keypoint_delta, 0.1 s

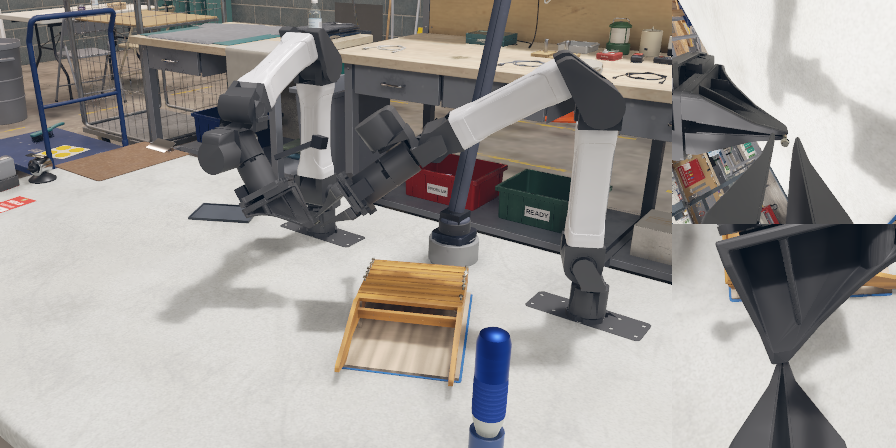R -56 477 1169, 45 84 -32, -15 -28 -95, 1. L -32 471 1166, -82 57 -5, 55 77 -32, 16. Camera 618, -1 38 92, 100 2 0

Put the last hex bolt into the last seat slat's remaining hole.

R500500500499499496501501504 L500500500494491504508511495
